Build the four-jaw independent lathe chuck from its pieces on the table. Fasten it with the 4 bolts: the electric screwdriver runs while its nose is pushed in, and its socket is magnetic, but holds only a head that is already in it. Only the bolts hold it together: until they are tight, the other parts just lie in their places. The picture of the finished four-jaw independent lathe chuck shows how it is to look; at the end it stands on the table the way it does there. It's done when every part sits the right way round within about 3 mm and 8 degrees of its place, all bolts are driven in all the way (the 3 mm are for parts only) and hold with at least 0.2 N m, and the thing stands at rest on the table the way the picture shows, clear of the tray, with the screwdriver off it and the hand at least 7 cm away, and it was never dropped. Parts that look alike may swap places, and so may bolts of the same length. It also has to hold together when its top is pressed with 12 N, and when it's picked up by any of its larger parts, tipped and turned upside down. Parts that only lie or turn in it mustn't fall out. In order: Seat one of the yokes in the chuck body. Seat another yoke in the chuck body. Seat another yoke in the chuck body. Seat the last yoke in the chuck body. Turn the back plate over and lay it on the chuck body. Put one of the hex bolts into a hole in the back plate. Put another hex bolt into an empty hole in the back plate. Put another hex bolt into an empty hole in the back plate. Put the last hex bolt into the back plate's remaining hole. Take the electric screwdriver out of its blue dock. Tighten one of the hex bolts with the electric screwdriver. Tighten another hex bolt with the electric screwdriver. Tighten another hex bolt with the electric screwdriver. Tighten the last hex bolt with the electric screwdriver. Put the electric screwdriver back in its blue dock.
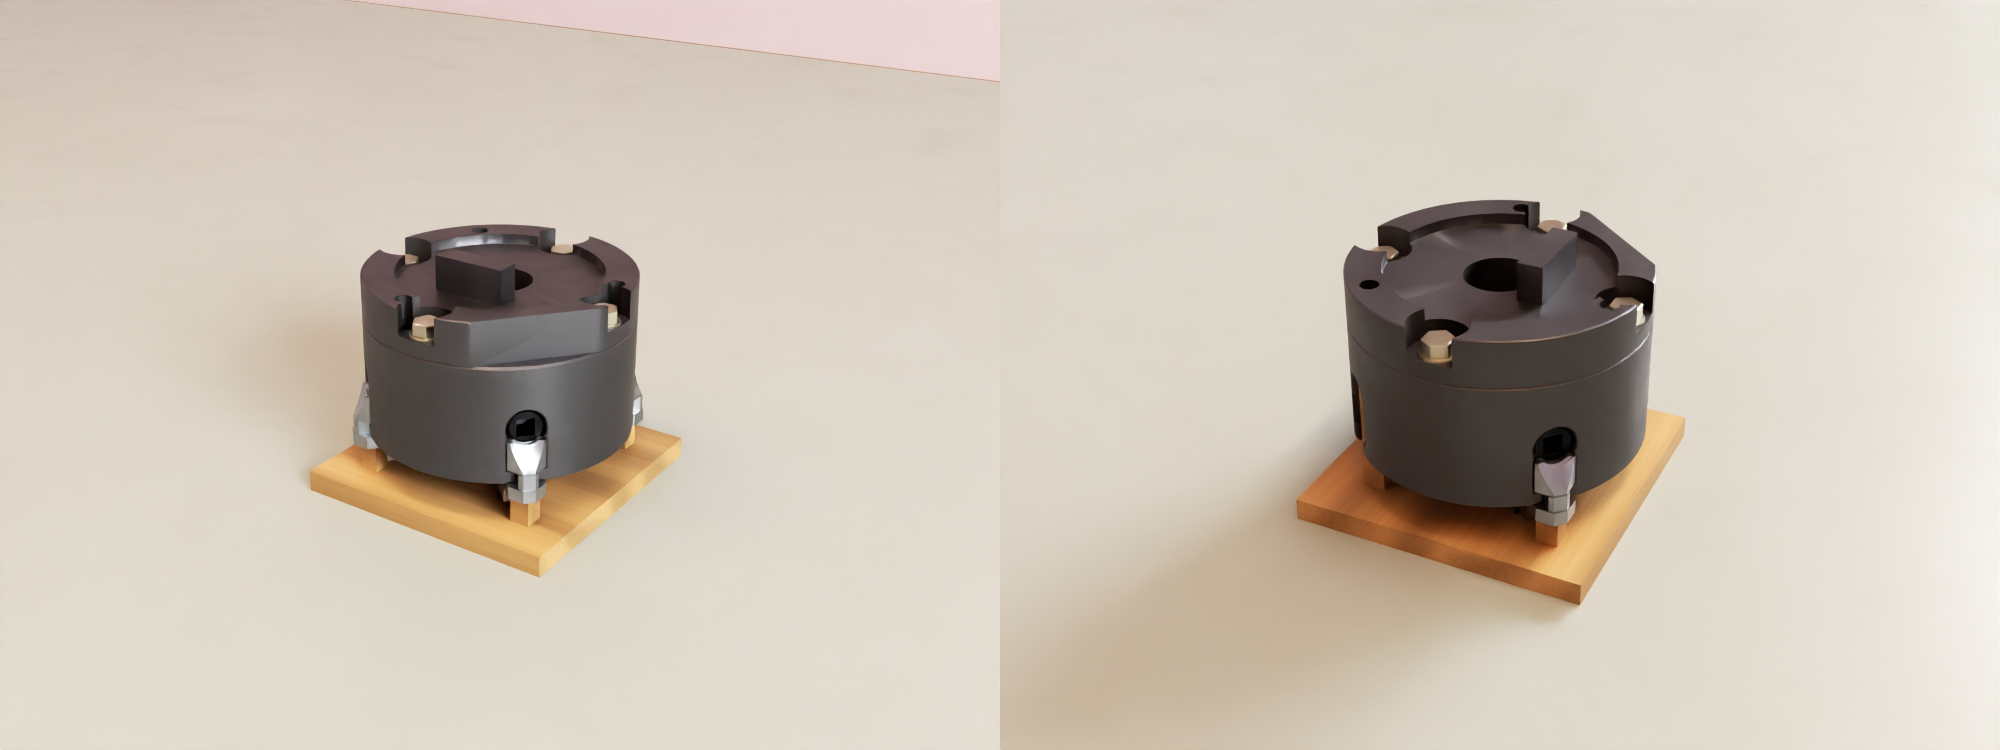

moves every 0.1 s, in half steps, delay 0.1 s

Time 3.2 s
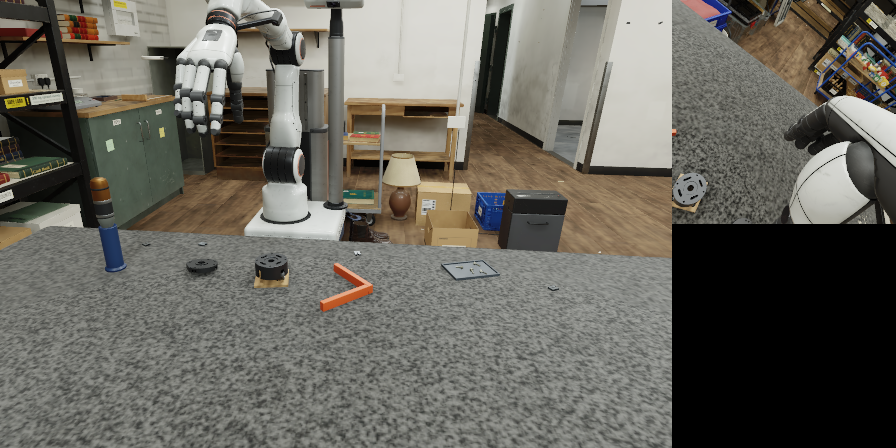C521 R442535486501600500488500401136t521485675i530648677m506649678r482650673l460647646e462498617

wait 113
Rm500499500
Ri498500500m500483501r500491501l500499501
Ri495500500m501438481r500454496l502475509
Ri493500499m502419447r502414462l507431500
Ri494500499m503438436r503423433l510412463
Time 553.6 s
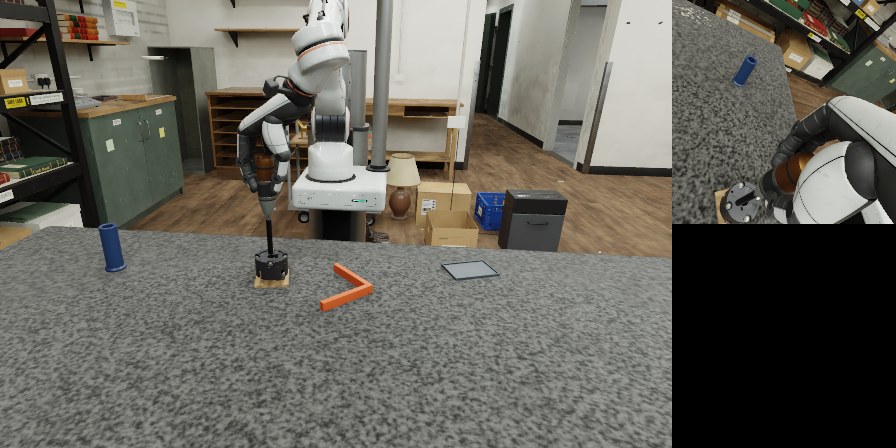C521 R464565472502600501420501559028t522544675i533594678m509594677r486561579l469559572e495481556

R497494545
R497498542
R497500538
R498500526
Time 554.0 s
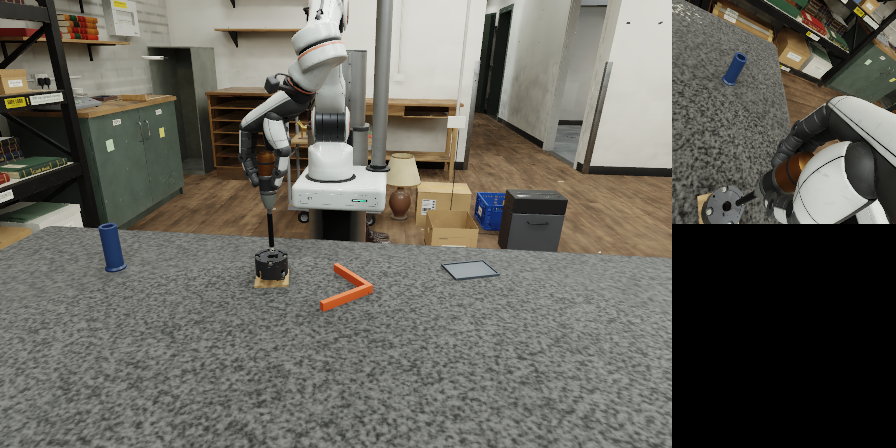C521 R463565482502600500420501559028t522544675i533594678m509594677r486561579l469559572e495475566

R500498518
R501496511
hold
hold
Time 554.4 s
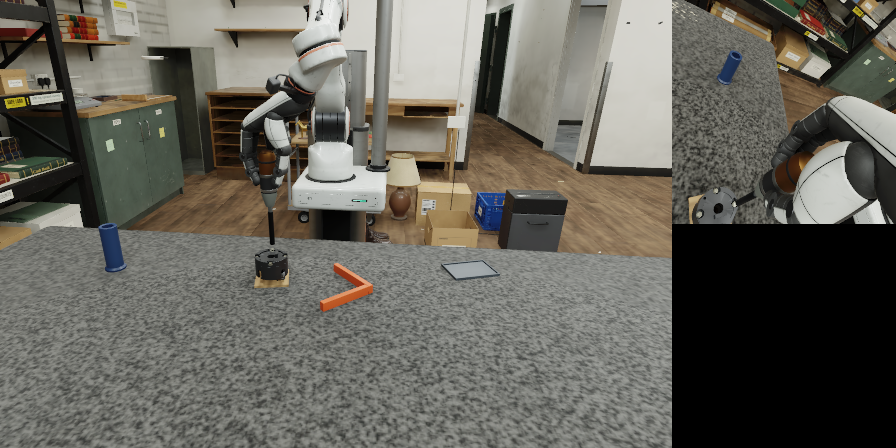C521 R463565484502600501420501559028t522544675i533594678m509594677r486561579l469559572e495474568

hold
hold
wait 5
R499500503498500501500
R497504504
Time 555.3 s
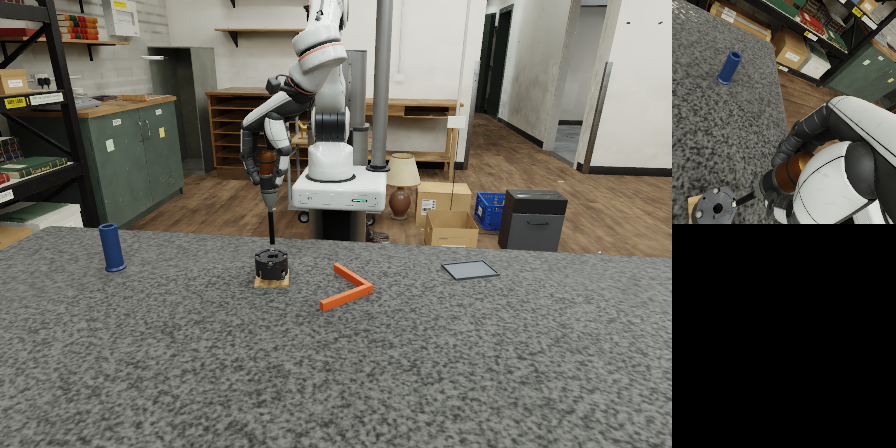C521 R463565484502600501420501560028t522544675i533594678m509594677r486561579l469559572e495474568

R498506505498500501500
R499506503
R499508503i499490498
R499508503
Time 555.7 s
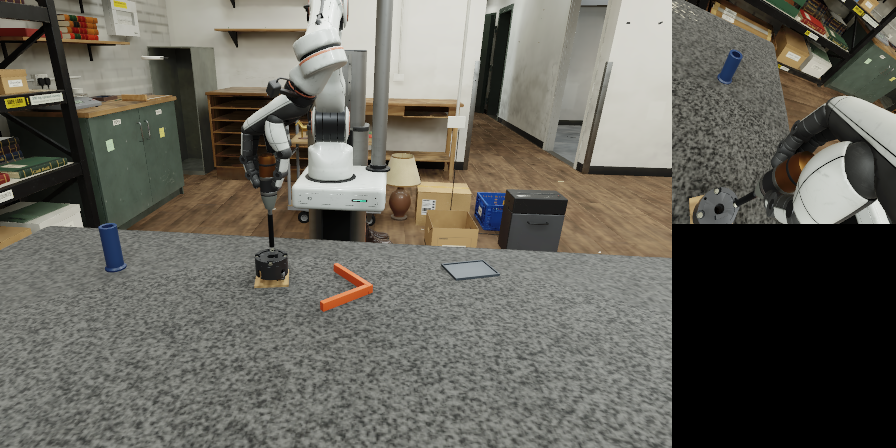C521 R463567484501600500420501560028t522544675i533594678m509594677r486561579l469559572e495474568

R499508503
R499508503
R499508503
R501510502
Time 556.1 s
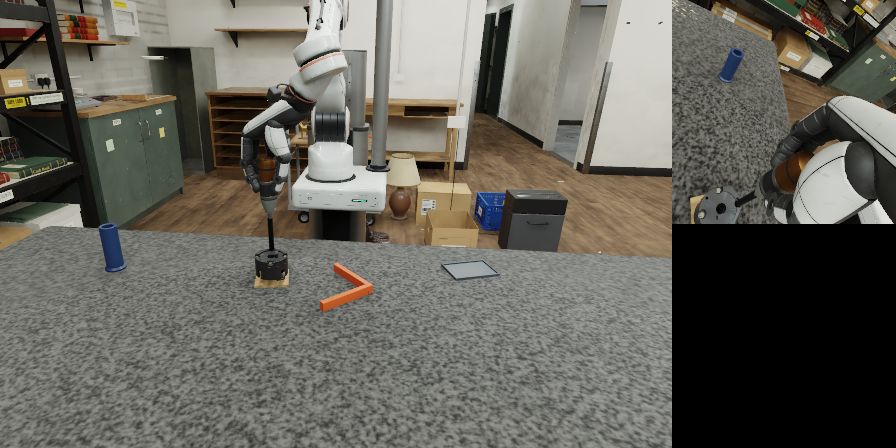C521 R463569485501600500420501559028t522544675i533594678m509594677r486561579l469559572e495474567

hold
hold
R499506503
R499508503
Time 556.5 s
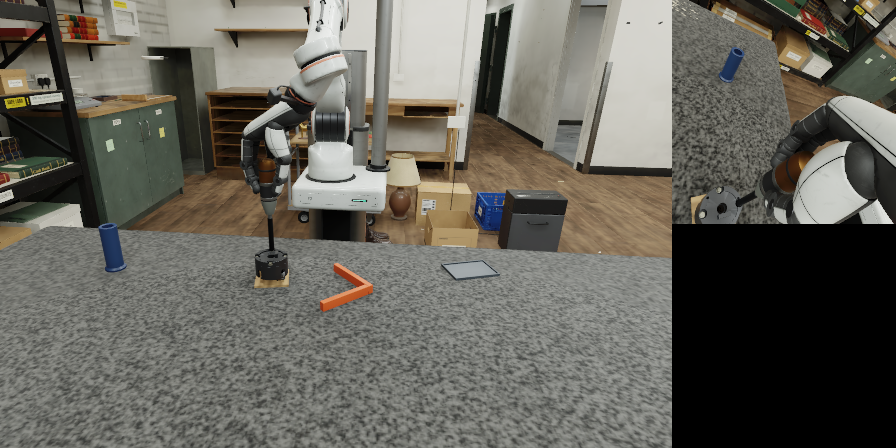C521 R463570484501600500420501560028t522544675i533594678m509594677r486561579l469559572e495475567

hold
hold
R502508504
hold
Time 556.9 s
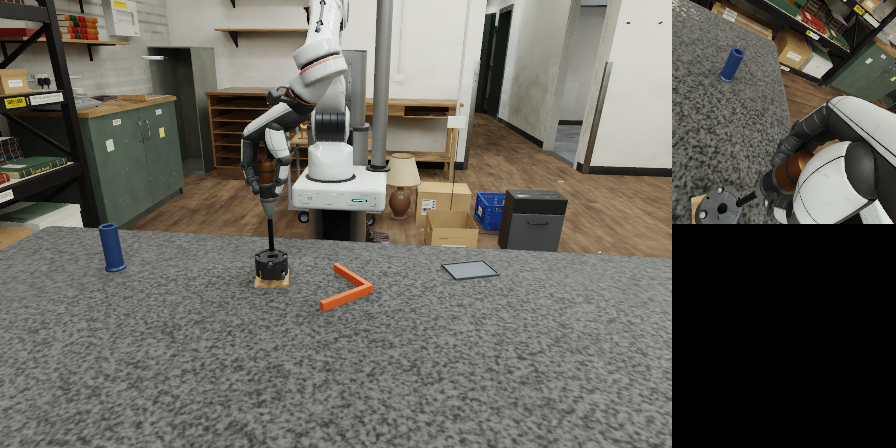C521 R463570484501600500420501560028t522544675i533594678m509594677r486561579l469559572e495475567

hold
R499508503
Rt502522493
hold
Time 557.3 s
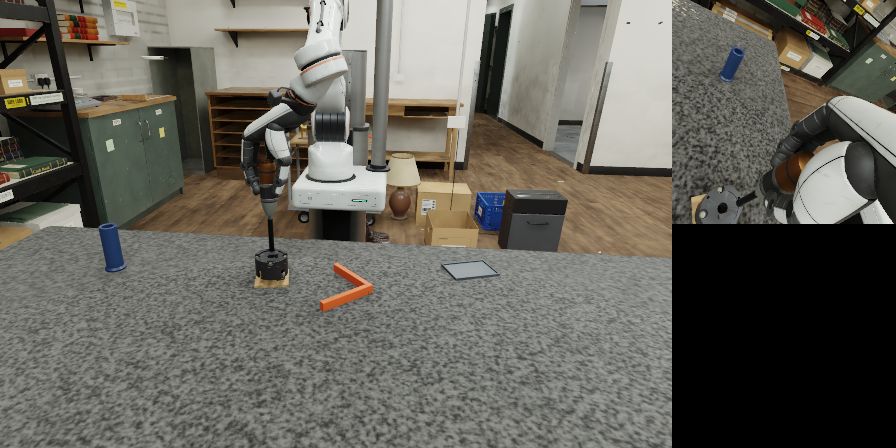C521 R463570484501600499420501559028t522544675i533594678m509594677r486561579l469559572e495475567

hold
hold
hold
hold
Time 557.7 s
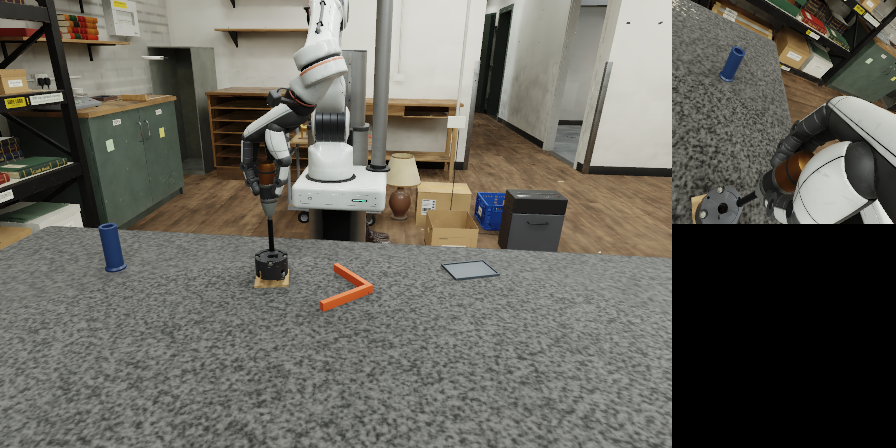C521 R463570484501600499420501559028t522544675i533594678m509594677r486561579l469559572e495475567

hold
R502508504
hold
R499506503
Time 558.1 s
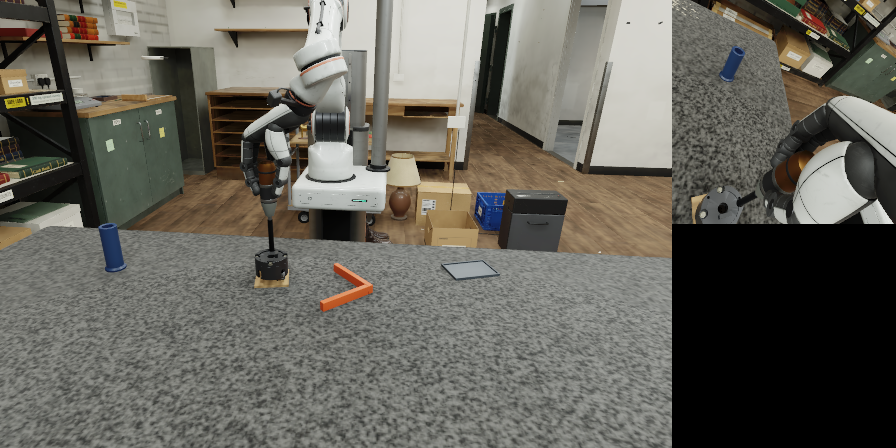C521 R463571484501600499420501559028t522544675i533594678m509594677r486561579l469559572e495475567

R499504503i498489497
hold
R502506504
Ri498490497
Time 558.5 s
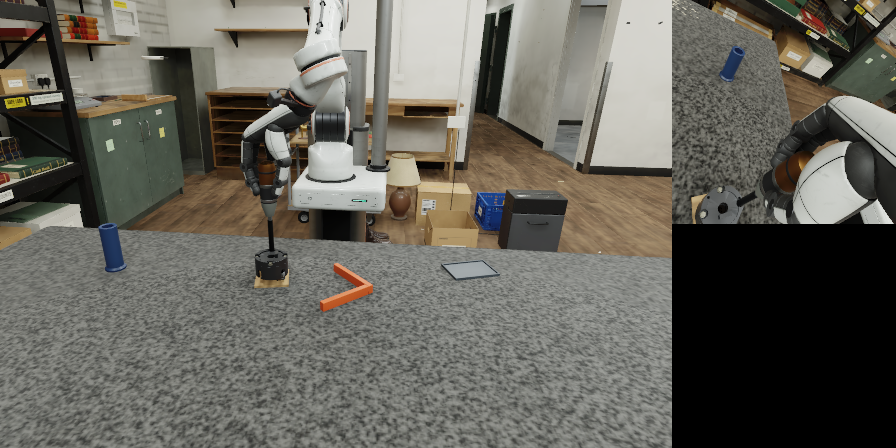C521 R463571484501600499420501559028t519544675i533592678m510595677r486561579l469559572e495475567

R500506504t511522494i499493498
Rt513522494m498485495
Rt506523493i498491498
R499506503t503522493i498489497m499488496
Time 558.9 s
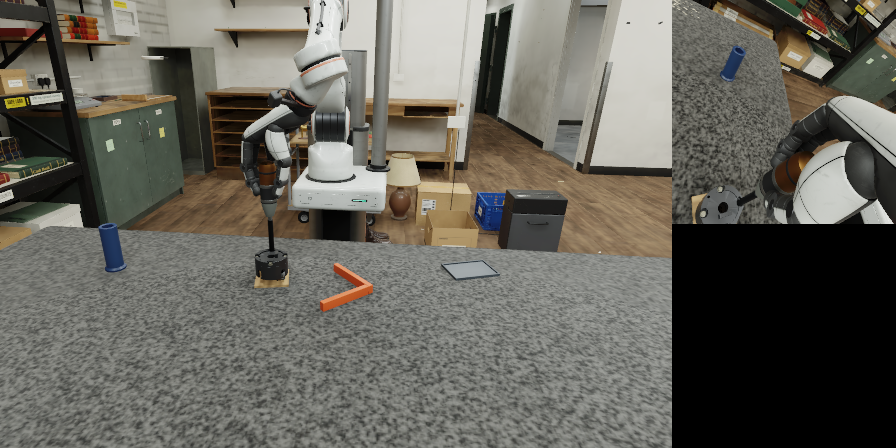C521 R463571484501600499419501559028t524544675i534594678m509593676r486561579l469559572e495475567

Rt501522493
hold
Rt500522493
R500508504
hold
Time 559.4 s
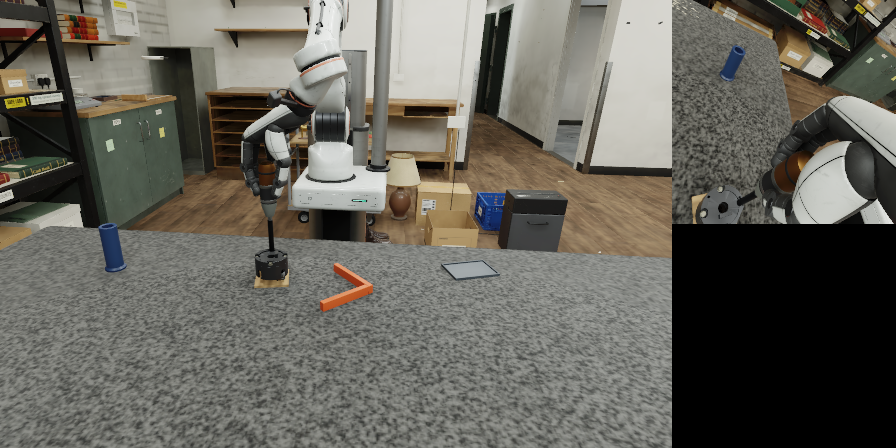C521 R463571484501600499420501559028t524544675i533594678m508593677r486561579l469559572e495475567

R499506503
hold
hold
hold
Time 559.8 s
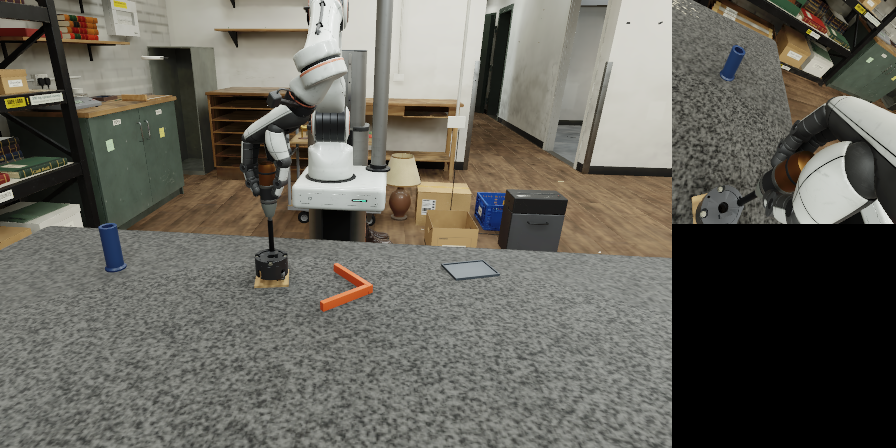C521 R463571484501600499420501560028t523544675i533594678m508593677r486561579l469559572e495475567

hold
hold
Rt500522493
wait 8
Rt500522493
hold
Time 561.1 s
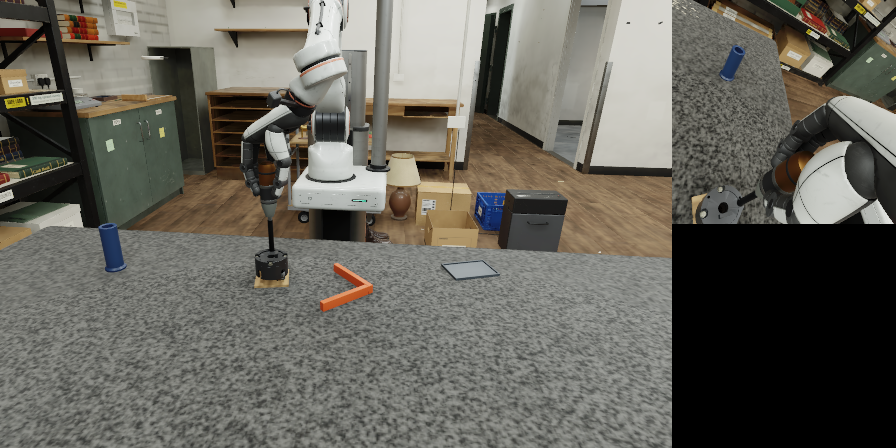C521 R463571484501600499420501560028t523544675i533594678m508593677r486561579l469559572e495475566

hold
hold
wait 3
R500504504
R500502504
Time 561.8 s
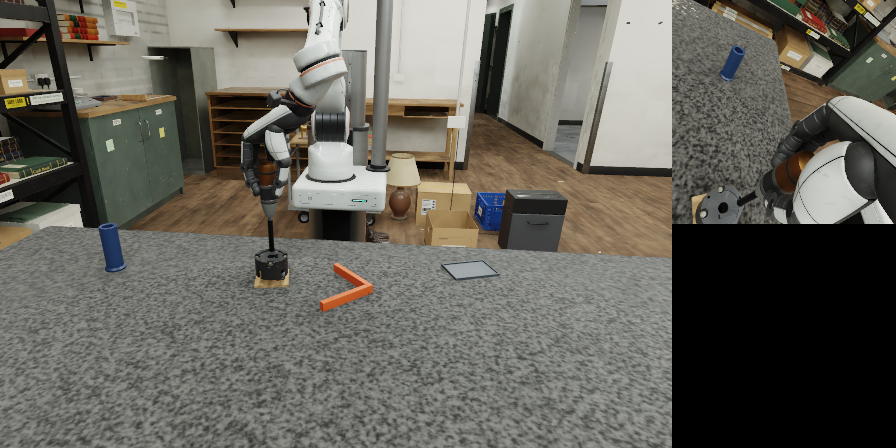C521 R463571484501600499420501560028t522544675i533594678m508594677r486561579l469559572e495475566

R501498502
R501494502
R499490503
R497482504
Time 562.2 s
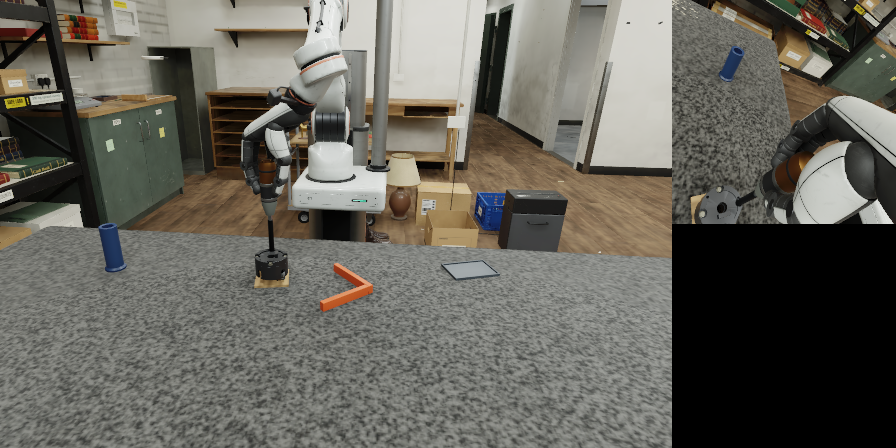C521 R463570485501600500420501560028t522544675i533594678m508594677r486561579l469559572e495475567

R488474502
R476466502
R463468504
R453470505
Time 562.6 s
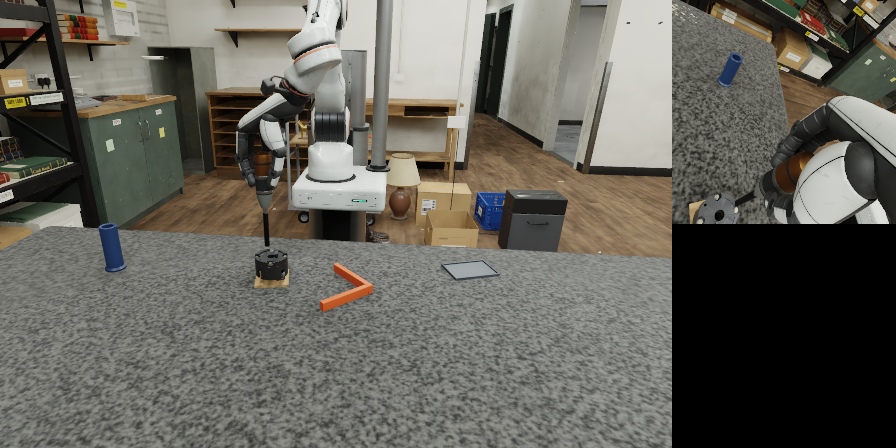C521 R458564485501600500420501559028t522544675i533594678m508594677r486561579l469559572e494474568

R439474505502502499500
R426476505
R417478506
R412478506501502502500
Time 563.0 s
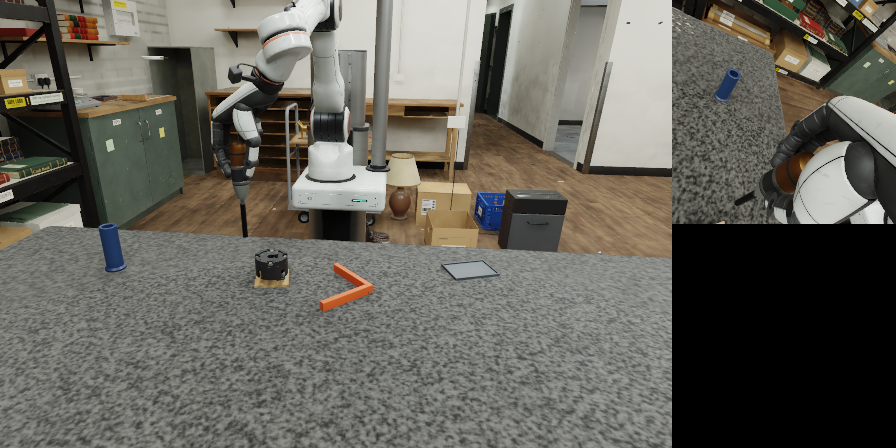C521 R443559485502600501420501560028t522544675i533594678m508594677r486561579l469559572e489474568

R412480504
R413482503
R414480505501500502500
R417478506
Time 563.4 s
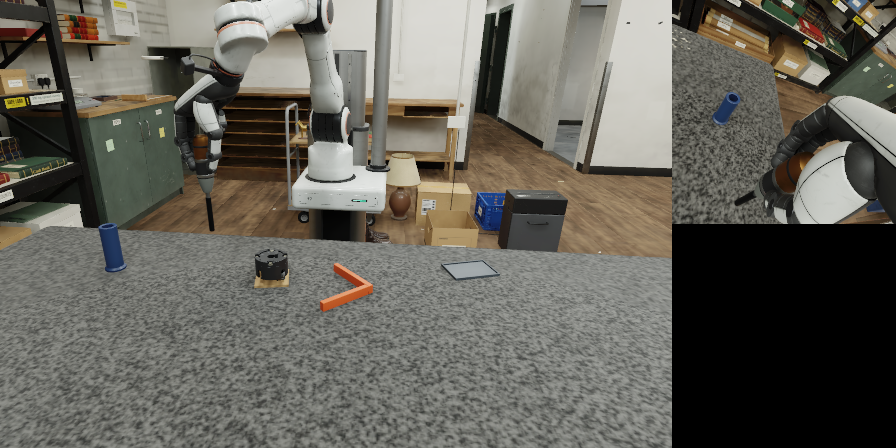C521 R426556485502600502421501561028t522544675i533594678m508594677r486561579l469559572e484476566

R415476507
R416478508
R416478508
R421482508498500501500
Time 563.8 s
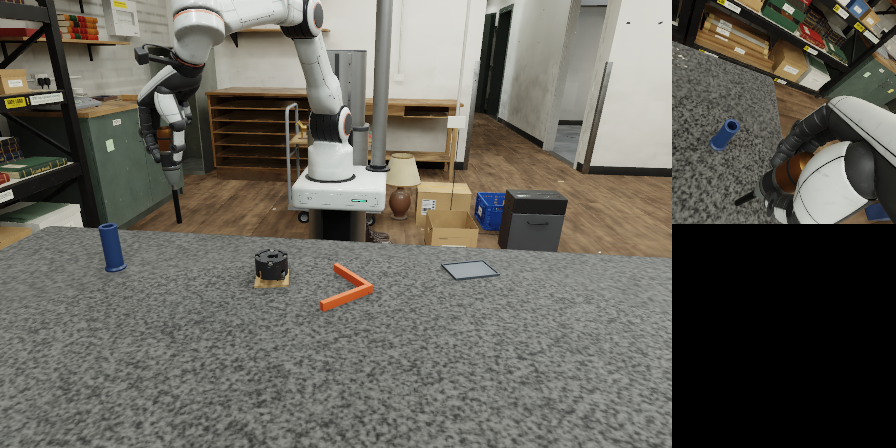C521 R405552486502600502421501561028t522544675i533594678m508594677r486561579l469559572e476480562

R419482509
R419484509
R417488510497498504500
R420492511
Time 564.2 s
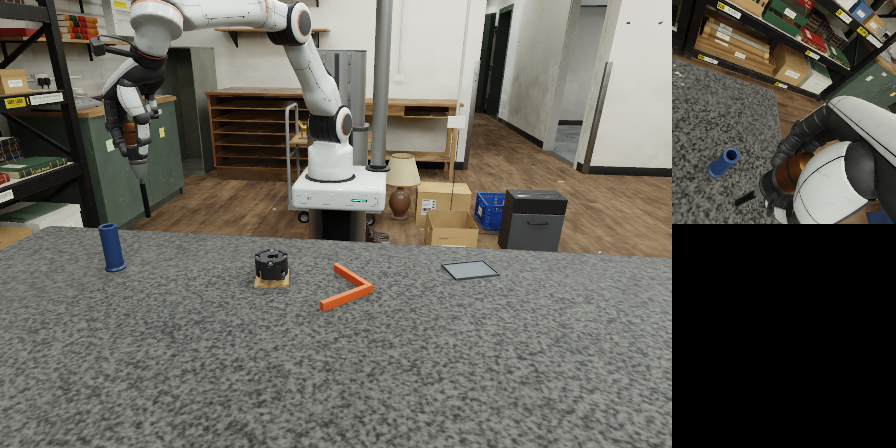C521 R387549488503600502420501561028t522544675i533594678m508594677r486561579l469559572e468485559

R422492512497498504500
R430494510
R444498509
R456498507496498502500
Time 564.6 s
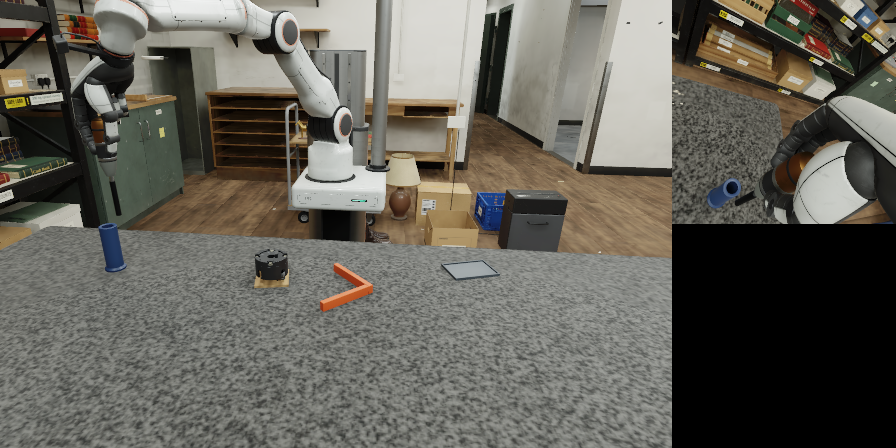C521 R372549489502600501420501560028t522544675i533594678m508594677r486561579l469559572e460491557

R470496507
R482494505
R492496502
R498496501499500503500
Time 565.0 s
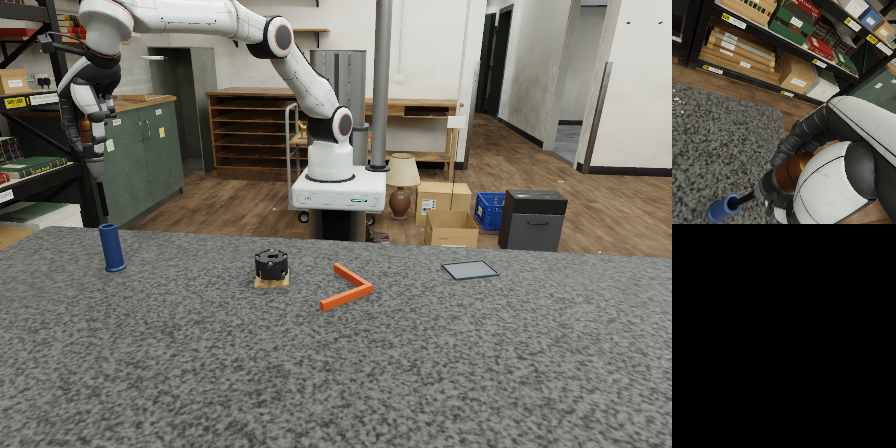C521 R366549490502600500419502559028t522544675i533594678m508594677r486561579l469559572e457492556

hold
hold
R504494503
hold
hold
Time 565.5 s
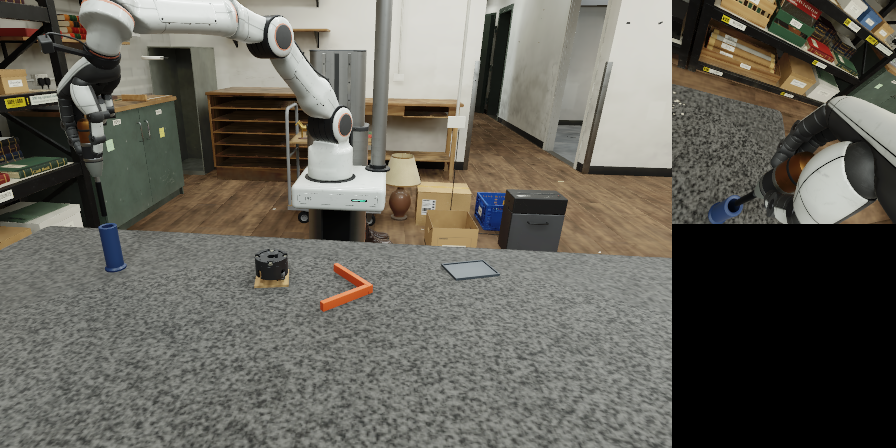C521 R366549490501600499419501559028t522544675i533594678m508594677r486561579l469559572e458492557

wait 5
R501498502
R501502502
R502508504
R502516504
R502526504503500501500
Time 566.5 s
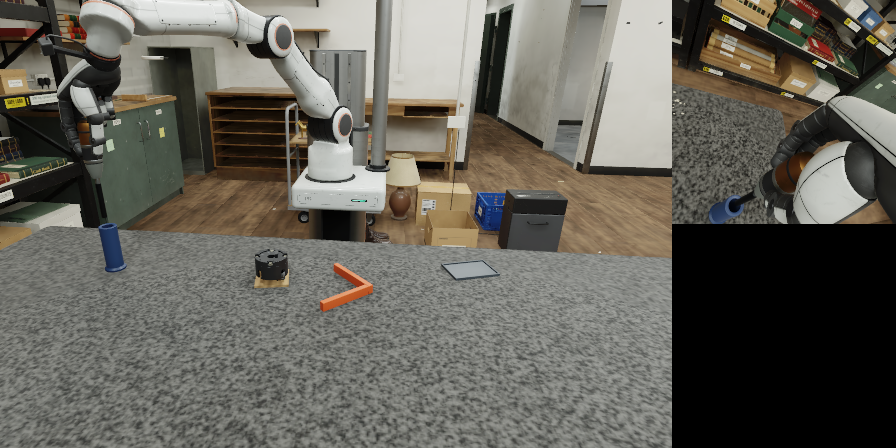C521 R366551490501600499419501559028t522544675i533594678m508594677r486561579l469559572e458492557

R501534502
R503542501t502522493
R504548500
R504550500
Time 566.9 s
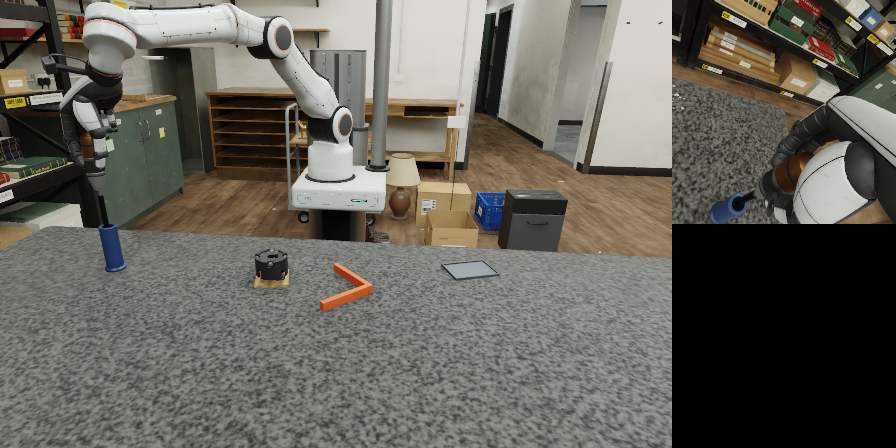C521 R366560490501600501419501559028t522544675i533594678m508594677r486561579l469559572e458492556

R504548500
R503546501
R501542502
R501536502
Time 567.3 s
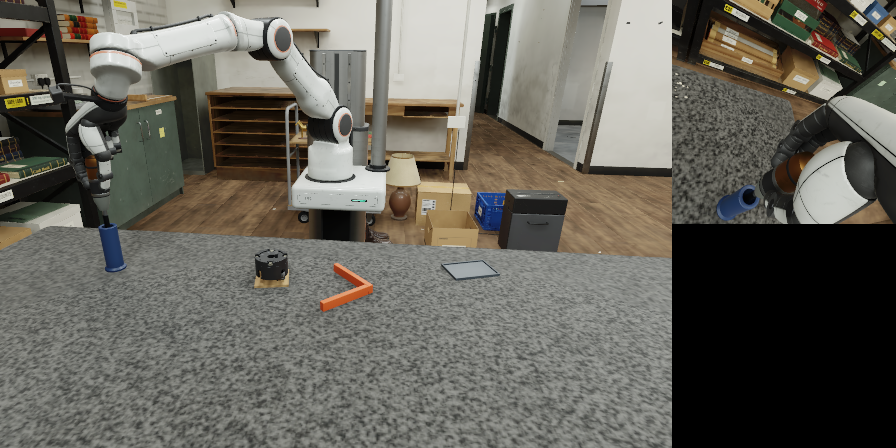C521 R366572490501600501419501559028t522544675i533594678m508594677r486561579l469559572e457494555

R501528502
R501516502
R502508504
R502502504
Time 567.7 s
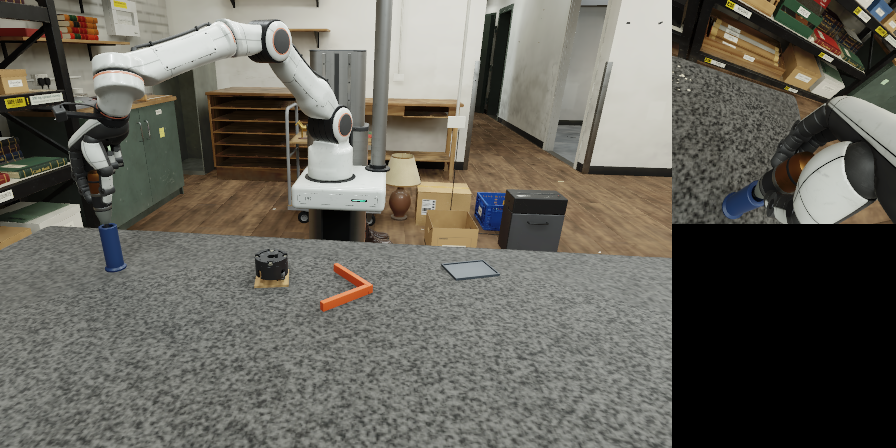C521 R366578490501600501419501559028t522544675i533594678m508594677r486561579l469559572e457495555

hold
hold
hold
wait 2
R502498504
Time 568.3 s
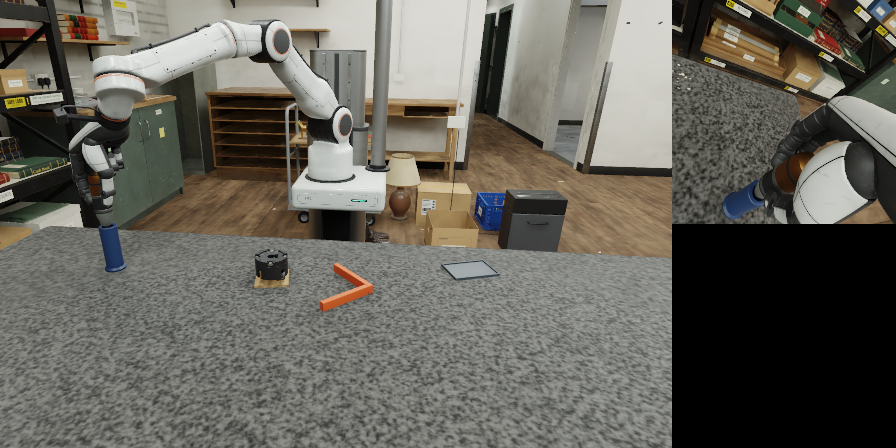C521 R366579490501600501419501559028t522544675i533594678m508594677r486561579l469559572e457495555

R502500504
R503502501
R503504501
R502506504
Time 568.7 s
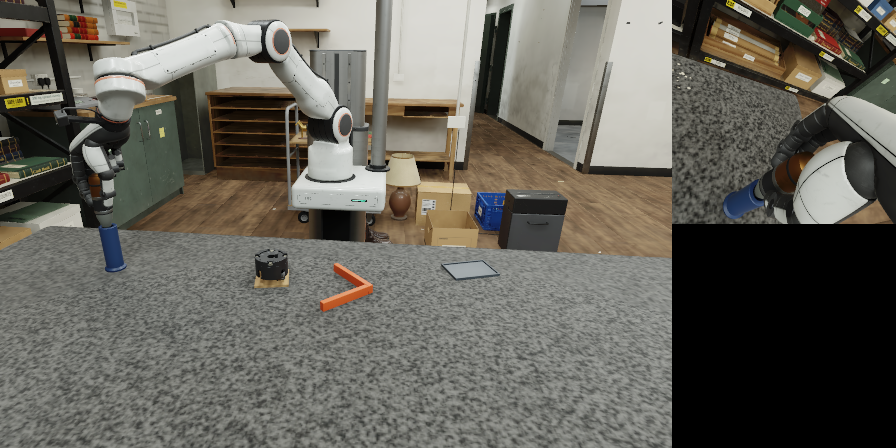C521 R366580490501600501419501559028t522544675i533594678m508594677r486561579l469559572e456495554

R502508504
R502506504
R504506503
R502506504
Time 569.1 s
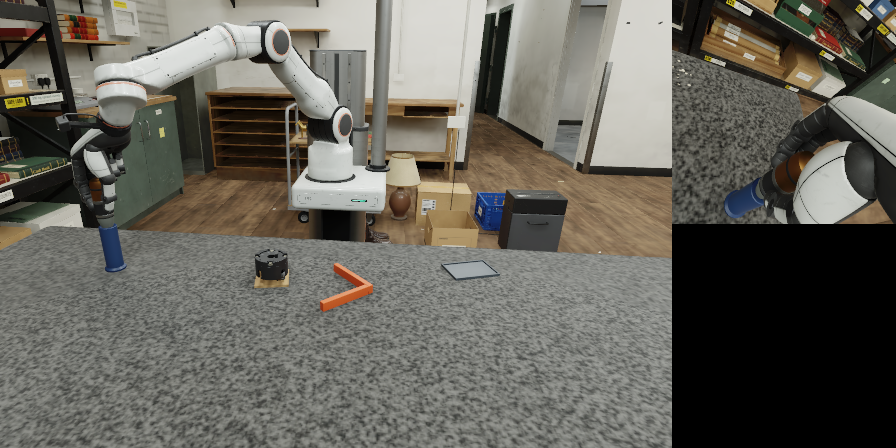C521 R366582490501600501419501559028t522544675i533594678m508594677r486561579l469559572e456495554

R501494502
hold
R501496502
hold
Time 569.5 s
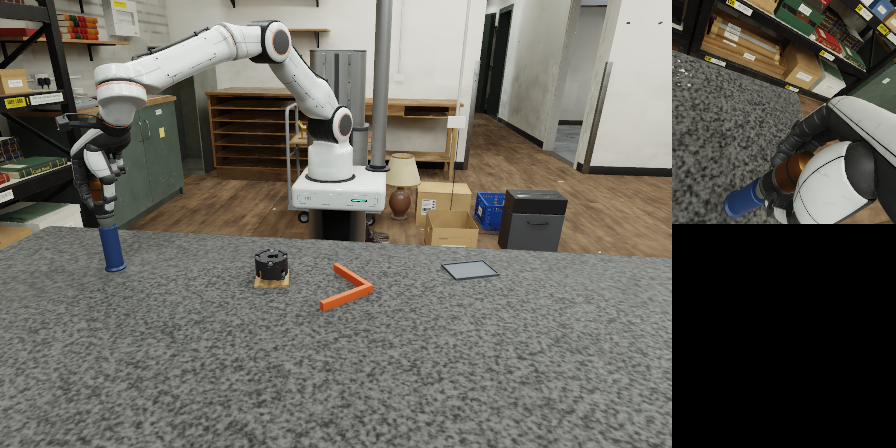C521 R366582490501600501419501559028t522544675i533594678m508594677r486561579l469559572e456495554

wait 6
Ri498490498
R504498503t501510497i499495499m500494498
Rt500499500i500500499m500499500
Ri500501500m500501500
Rt500499500i500502500m500502500
Rt500499500i500502500m500502500
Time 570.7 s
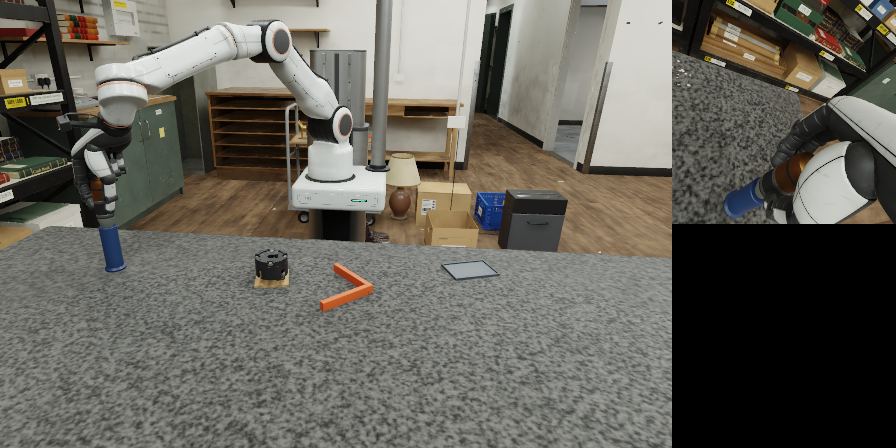C521 R367582490501600501419501559033t522542675i533596678m508596677r486561579l469559572e456495555

Rt500497500i500503500m500503500
R501498502t499491500i500505500m500506500r500499502l500499502
Rt499492501r500497509l501497507
Rt500494501m500502500r500498506l501498505
Rr500499504l501498508
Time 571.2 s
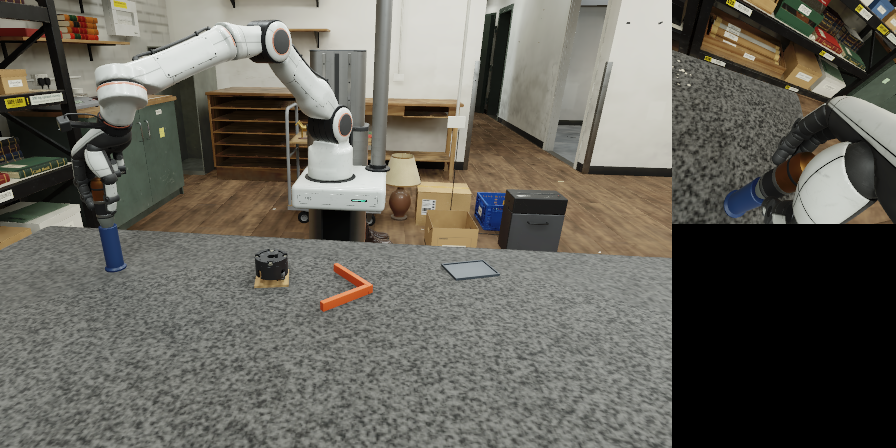C521 R366582490501600501419501559045t521535676i533600678m508601677r486559582l469558574e456495554

Rt500494500i500505500m500504500r500498505
Rr500497505l500499506
Rr500498504l500500503
Rt500499500i501500500m500501500r500500503l500500502
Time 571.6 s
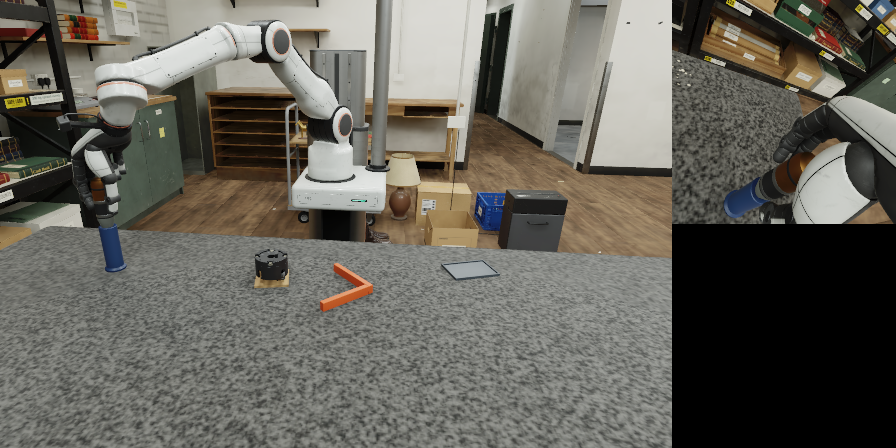C521 R366582490501600501419501559056t521528676i533605678m509605677r486556591l470556583e456495554

R501490502t500496500i500504500m500504500r500501502
R499480503t500499500i500501500m500501500r500501502
R501466502t500495500i500505500m500505500
R503454501t500499500i500501500m500501500
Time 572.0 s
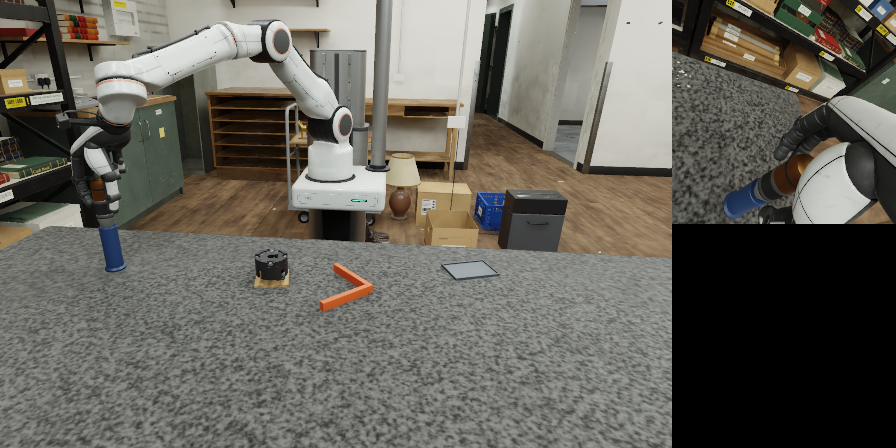C521 R366579490501600501419501559061t521526676i533608678m509608678r486557593l470556584e457494555

R504440500t500495500i500504500m500504500
R504430503t500499500i500501500m501500500
R502430504t500496500i500503500m500503500
R496432502t501500500i500501500m500501500
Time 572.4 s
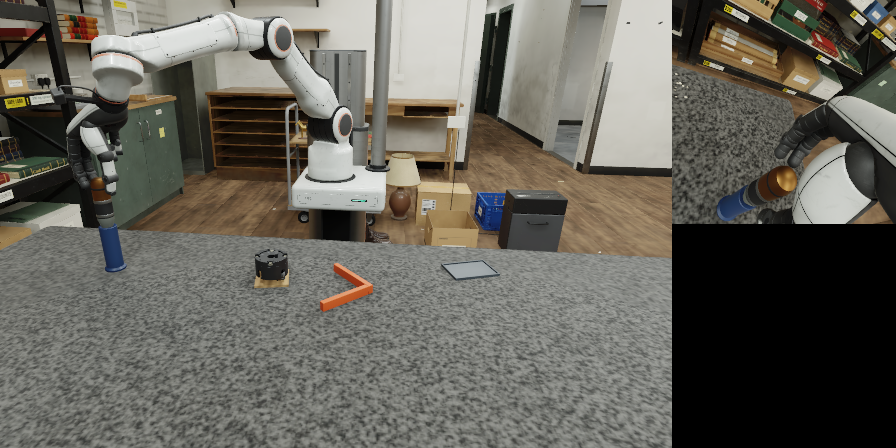C521 R367566490501600500419500559067t521522676i534611678m509611678r486557594l470556584e458492557

R497436499t501497500i500503500m500503500
R502442499
R503456501
R503470501
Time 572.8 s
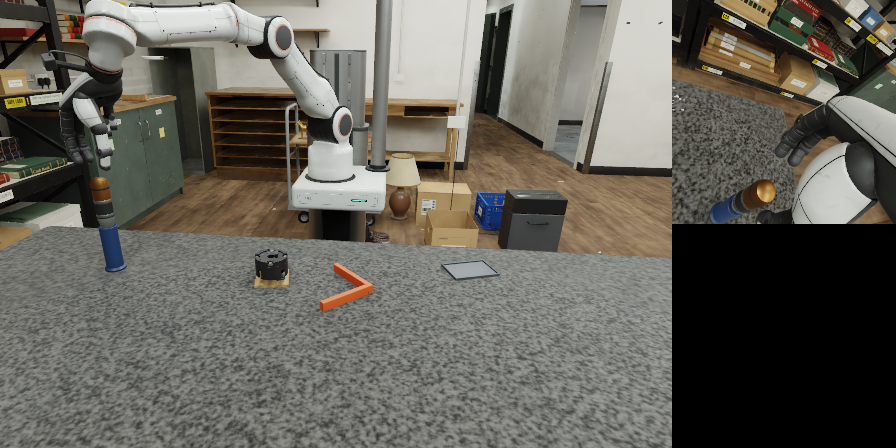C521 R366553490501600500419500559073t522520676i534613678m509613678r486557594l470556584e458492556

R501486502
R501494502
hold
hold
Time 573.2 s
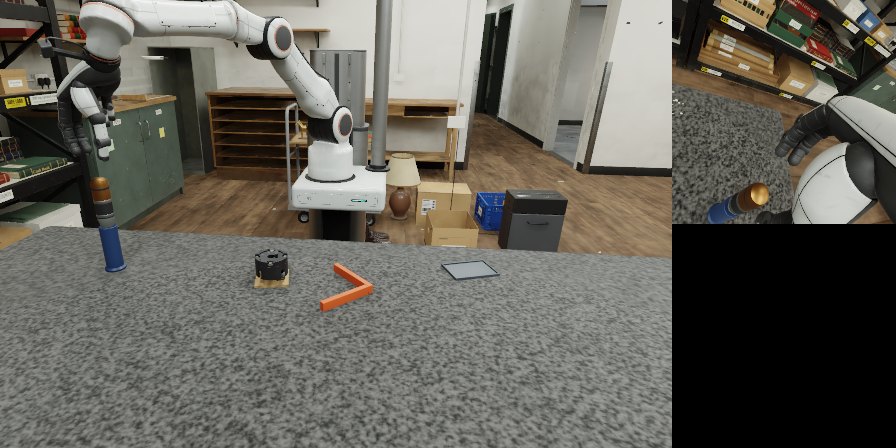C521 R366551490501600501419500559073t522519676i534614678m509613678r486557594l470556584e457493556

hold
hold
hold
hold
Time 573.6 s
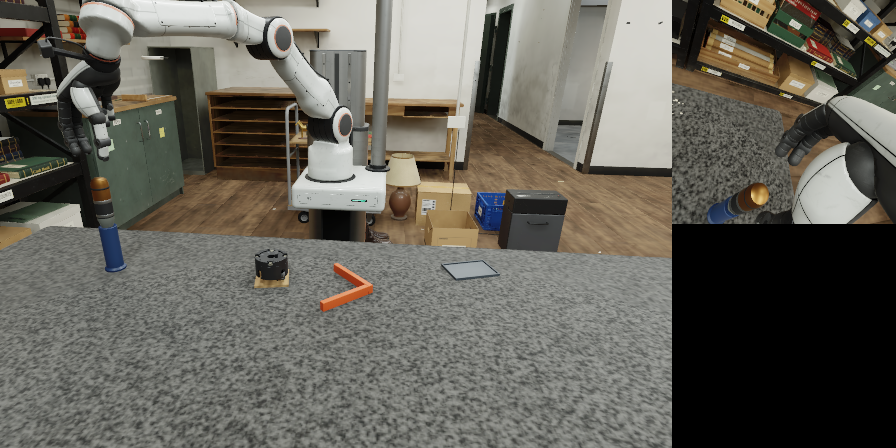C521 R366551490501600501419500559073t522519676i534614678m509613678r486557594l470556584e457493556

hold
hold
hold
hold
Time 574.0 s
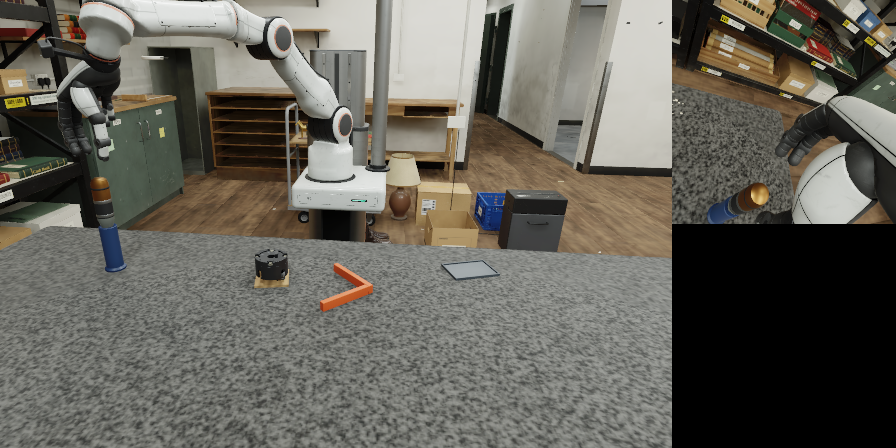C521 R366551490501600501419500559073t522519676i534614678m509613678r486557594l470556584e457493556

done
